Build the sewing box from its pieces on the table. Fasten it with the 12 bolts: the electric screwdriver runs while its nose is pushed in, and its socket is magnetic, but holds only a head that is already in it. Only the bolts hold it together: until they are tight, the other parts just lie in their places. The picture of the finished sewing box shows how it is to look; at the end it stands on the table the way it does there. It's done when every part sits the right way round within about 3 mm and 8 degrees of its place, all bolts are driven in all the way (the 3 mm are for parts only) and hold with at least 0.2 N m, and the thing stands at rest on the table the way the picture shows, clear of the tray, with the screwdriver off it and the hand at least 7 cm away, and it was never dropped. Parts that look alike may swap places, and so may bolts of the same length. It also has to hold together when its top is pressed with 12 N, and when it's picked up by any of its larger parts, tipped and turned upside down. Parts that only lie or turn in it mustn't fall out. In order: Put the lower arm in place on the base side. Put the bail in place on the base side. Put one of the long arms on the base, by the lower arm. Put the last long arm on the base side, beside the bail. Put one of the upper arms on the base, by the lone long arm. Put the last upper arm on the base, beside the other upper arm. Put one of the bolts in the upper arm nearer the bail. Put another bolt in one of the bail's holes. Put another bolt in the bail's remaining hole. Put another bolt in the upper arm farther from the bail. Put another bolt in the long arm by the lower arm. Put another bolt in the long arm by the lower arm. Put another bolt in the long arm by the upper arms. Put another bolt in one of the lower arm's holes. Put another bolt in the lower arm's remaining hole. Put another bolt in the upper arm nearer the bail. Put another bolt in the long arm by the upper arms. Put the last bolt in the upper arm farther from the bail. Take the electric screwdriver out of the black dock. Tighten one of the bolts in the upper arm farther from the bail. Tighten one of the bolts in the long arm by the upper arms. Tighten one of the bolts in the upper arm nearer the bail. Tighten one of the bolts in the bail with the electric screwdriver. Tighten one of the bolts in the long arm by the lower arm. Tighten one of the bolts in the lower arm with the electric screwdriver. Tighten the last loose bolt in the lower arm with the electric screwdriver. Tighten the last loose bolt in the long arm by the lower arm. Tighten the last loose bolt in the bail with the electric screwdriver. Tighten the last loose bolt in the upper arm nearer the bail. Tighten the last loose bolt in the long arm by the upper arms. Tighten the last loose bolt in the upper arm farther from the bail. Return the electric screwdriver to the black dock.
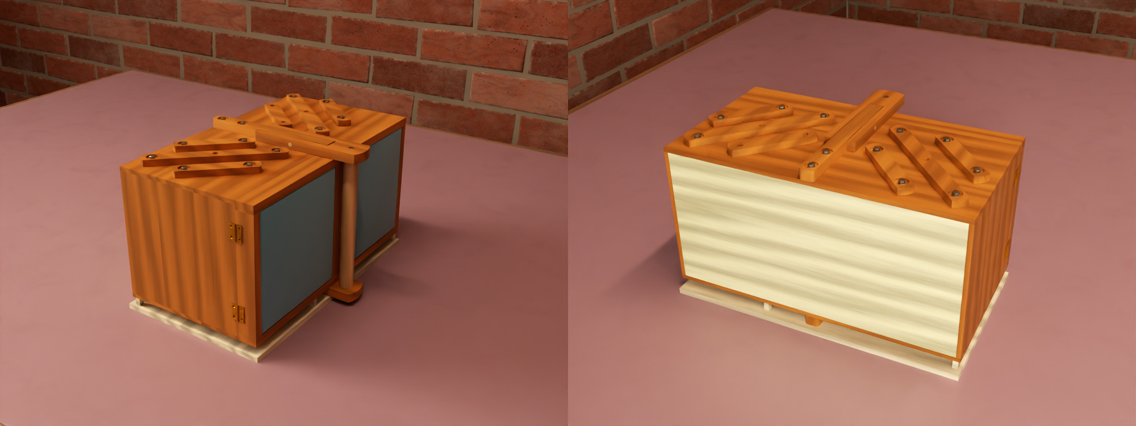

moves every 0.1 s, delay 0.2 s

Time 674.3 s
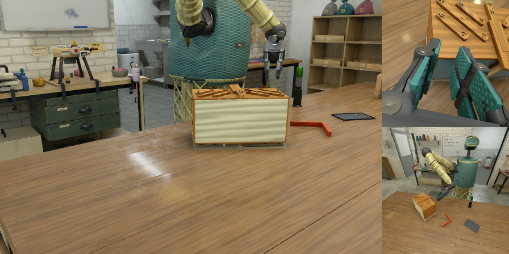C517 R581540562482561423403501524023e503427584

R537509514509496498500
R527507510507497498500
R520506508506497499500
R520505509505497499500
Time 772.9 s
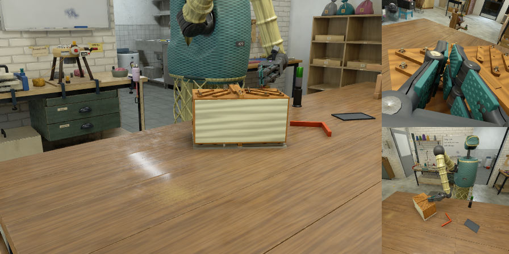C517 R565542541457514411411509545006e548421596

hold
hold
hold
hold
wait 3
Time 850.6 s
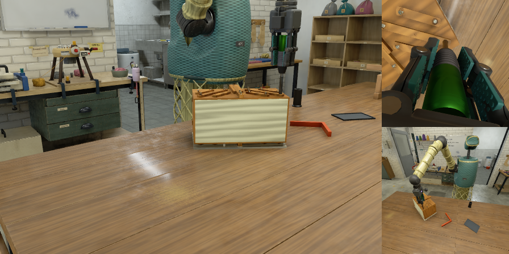C517 R575524515501600502568501427029e541402610

Re527504509
R501504501
R502497501
R501488501
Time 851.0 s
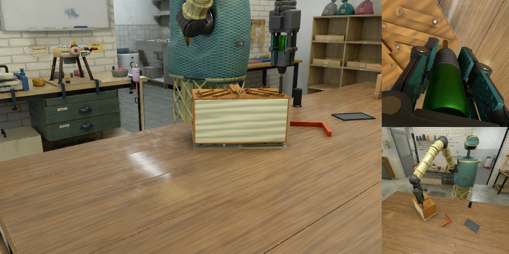C517 R575524515502600503568500427029e545403611

R495484500
R490481499
R481487500
R472495499
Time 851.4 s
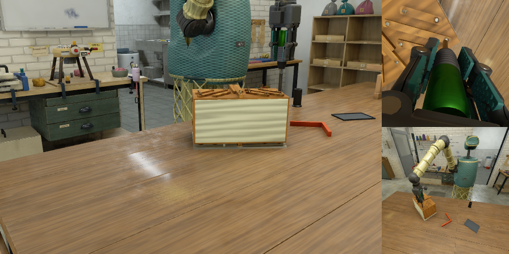C517 R574520515501600502568501427029e547401614

R474499499
R482499499
R492499500
R497500500
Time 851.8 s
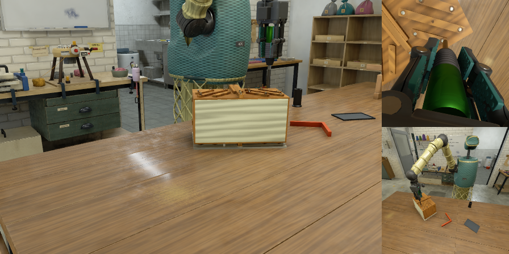C517 R564518514502600502568501427029e541398614

hold
R499500500
hold
hold
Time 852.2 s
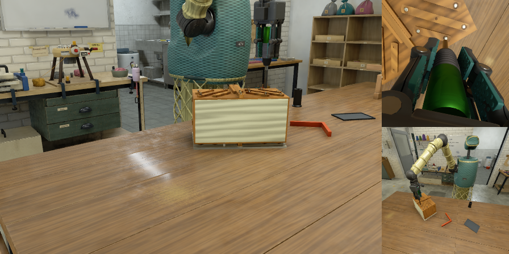C517 R562518514501600502568501427029e540398614

hold
hold
hold
hold
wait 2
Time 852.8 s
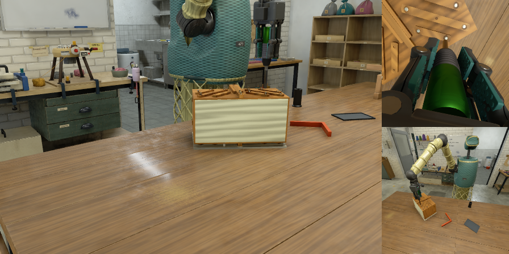C517 R562518514501600502568501427029e540398614

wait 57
R501501501
R503505503500500499500
R503508503
R501508502
R501507501
R501506501
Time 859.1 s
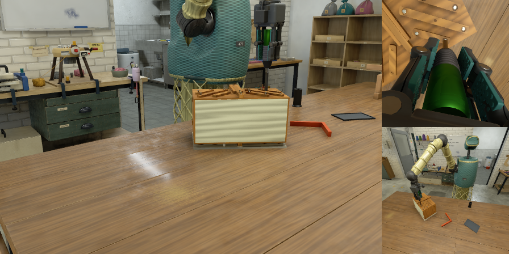C517 R563520515502600502568500427029e540399613

hold
hold
R500503500
R500504500
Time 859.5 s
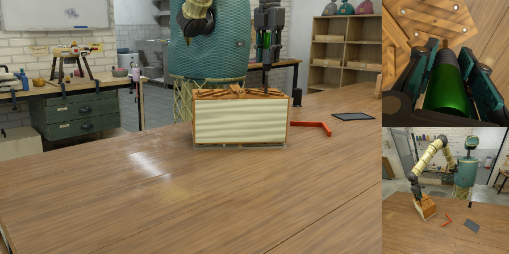C517 R563522515502600502568500427029e540400613

hold
hold
R501504500
hold
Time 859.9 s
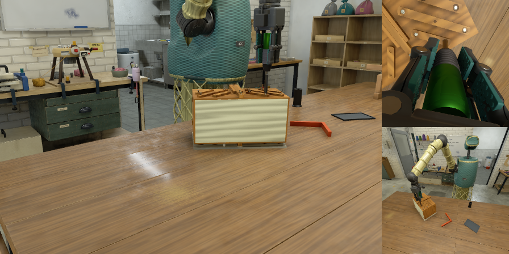C517 R563523515502600502568500427029e540400612

hold
R500504501
hold
hold
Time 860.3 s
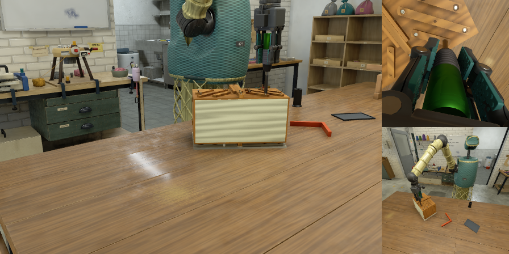C517 R563523515502600502568501427029e540400612

R501504500501500500500
hold
hold
R500504501
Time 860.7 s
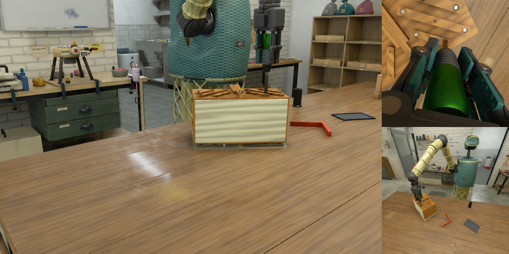C517 R563523515502600502568500427029e540400612

hold
hold
hold
R501505500
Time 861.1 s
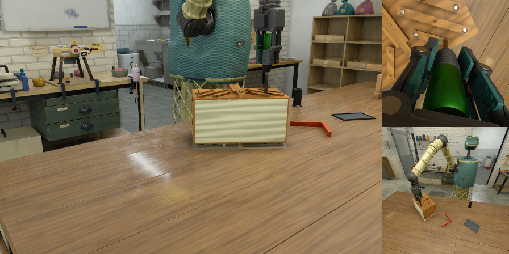C517 R563523515502600502568500427029e540400612

hold
R500504501
R500504501
hold
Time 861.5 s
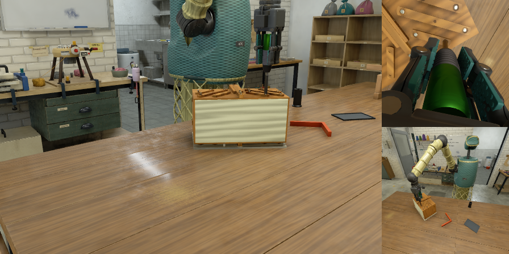C517 R563523515502600503568501427029e541400612

hold
hold
hold
hold
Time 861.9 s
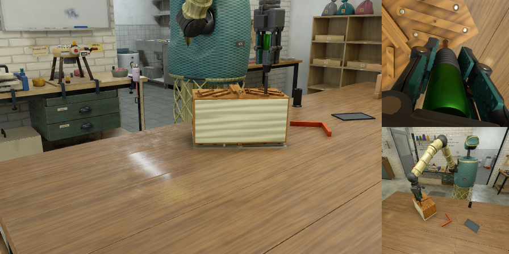C517 R563523515502600502568500427029e540400612

hold
Re512504501
hold
hold
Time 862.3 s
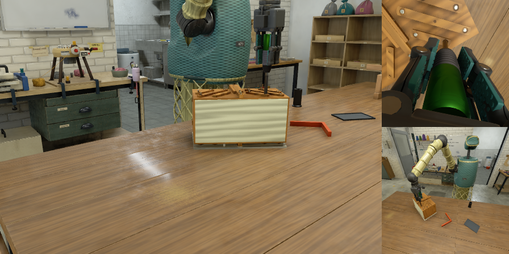C517 R563523515502600502568500427029e540400612

hold
hold
hold
hold
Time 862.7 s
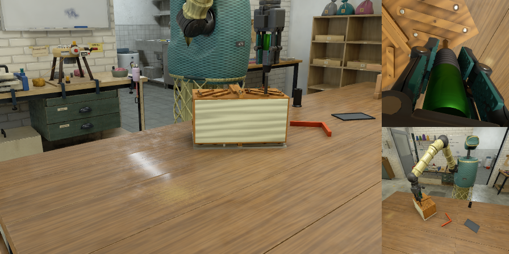C517 R563523515502600502568500427029e543401613

hold
hold
hold
hold
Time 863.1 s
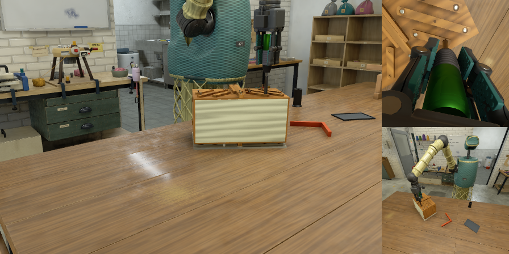C517 R563524515502600502568500427029e543401613

hold
hold
hold
hold
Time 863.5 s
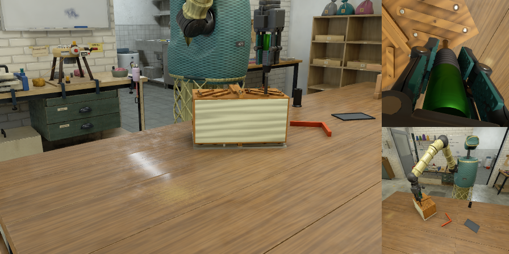C517 R563524515502600502568500427029e543401613

R501504501
hold
R501504501
R500505500
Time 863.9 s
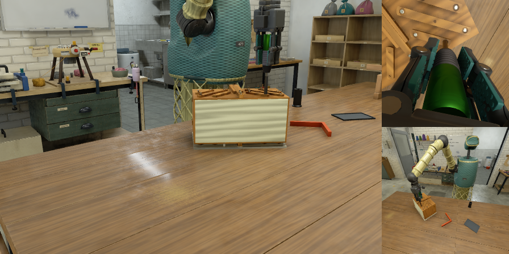C517 R563524515502600502568500427029e543401613

hold
hold
R501504501
hold
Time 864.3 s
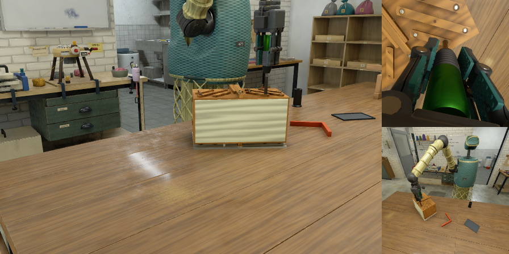C517 R563524515502600503568500427029e543401613

R501505501
hold
hold
hold
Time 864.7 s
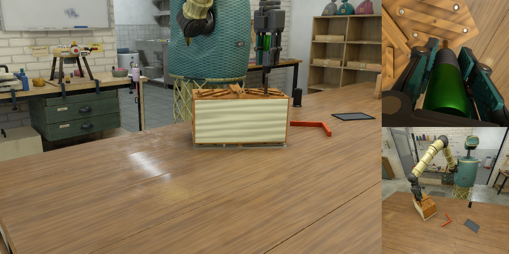C517 R563524515502600502568500427029e544401613

hold
hold
hold
R500505501
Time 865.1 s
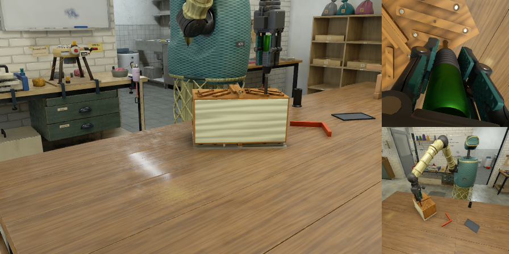C517 R563524515502600502568500427029e544401613

hold
hold
hold
hold
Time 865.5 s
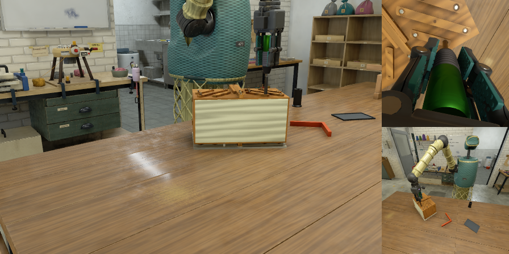C517 R563524515502600502568500427029e543401613

hold
hold
hold
hold
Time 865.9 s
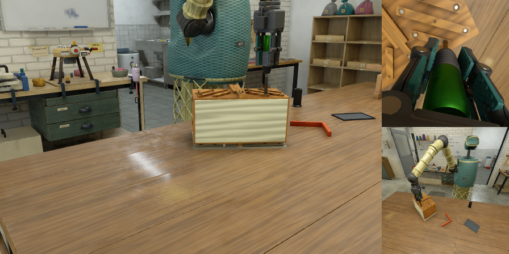C517 R563524515502600502568500427029e543401613

hold
hold
hold
hold
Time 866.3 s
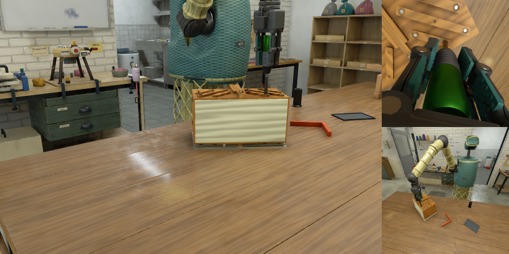C517 R563524515502600502568500427029e543401613

hold
hold
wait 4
Re507504499
hold
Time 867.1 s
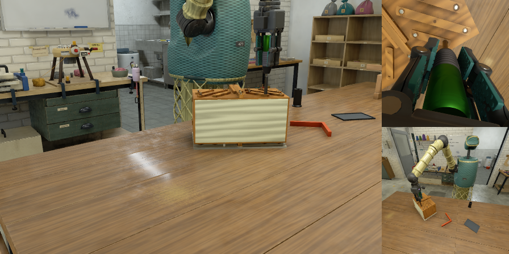C517 R563524515502600502568500427029e543401613

hold
hold
hold
hold
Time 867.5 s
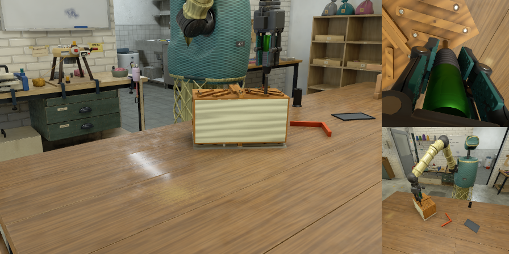C517 R563524515502600502568500427029e545401613

hold
hold
hold
hold
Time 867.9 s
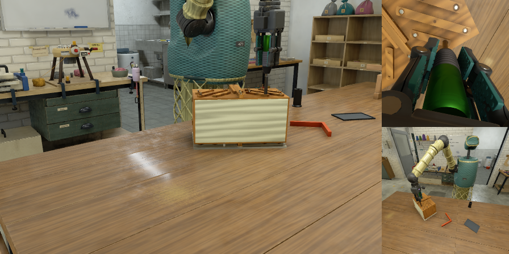C517 R563524515502600502568500427029e545401613

hold
hold
hold
hold
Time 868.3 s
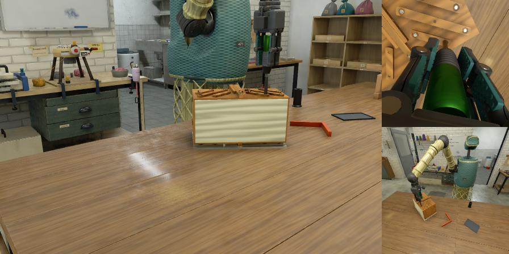C517 R563524515502600502568500427029e545401613

hold
hold
hold
hold
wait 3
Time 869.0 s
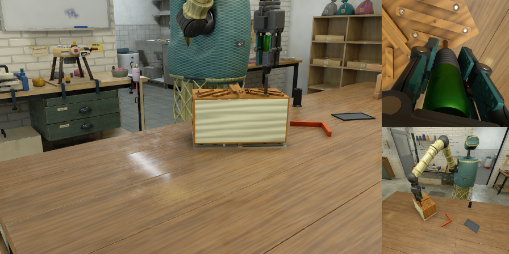C517 R563524515502600502568500427029e545401613

hold
hold
hold
hold
hold
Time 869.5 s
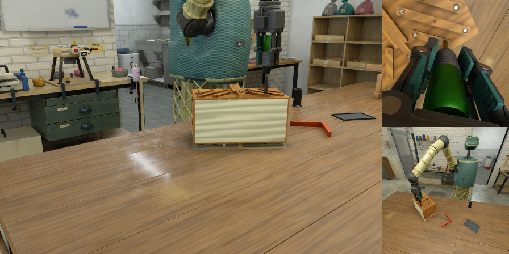C517 R563524515502600502568500427029e545401613

hold
hold
hold
hold
hold
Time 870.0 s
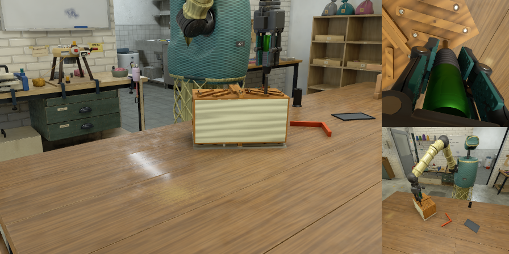C517 R563524515502600502568500427029e545401613

hold
hold
hold
hold
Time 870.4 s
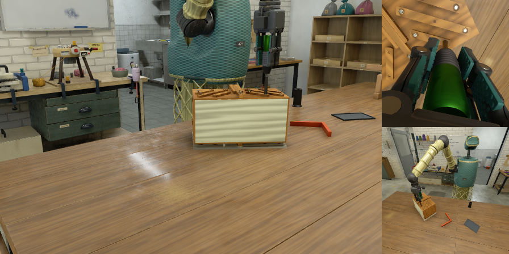C517 R563524515502600502568500427029e545401613

hold
hold
hold
hold
hold
